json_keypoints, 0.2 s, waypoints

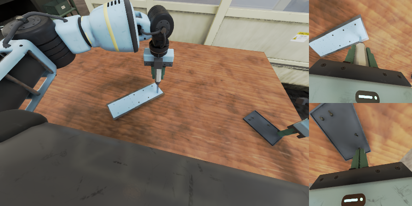R 446 -507 787, 0 0 -100, 52 -85 0, 2. L 554 80 900, 0 0 -100, 16 -99 0, 30. Base. Camera 197 15 1244, 51 12 -85, 22 -97 0
{"right": {"points": [446.0, -506.9, 907.4, 439.9, -497.9, 787.4, 451.2, -516.4, 787.4]}, "left": {"points": [553.3, 80.5, 1019.7, 557.6, 55.7, 899.8, 549.5, 104.6, 899.7]}, "base": [0.0, 0.0, 0.000]}

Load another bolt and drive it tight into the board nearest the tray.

{"right": {"points": [446.6, -506.8, 907.0, 440.9, -498.6, 787.0, 451.3, -515.7, 787.0]}, "left": {"points": [553.7, 80.6, 1013.7, 556.5, 63.4, 893.7, 550.8, 97.4, 893.7]}, "base": [0.1, 0.1, 0.000]}
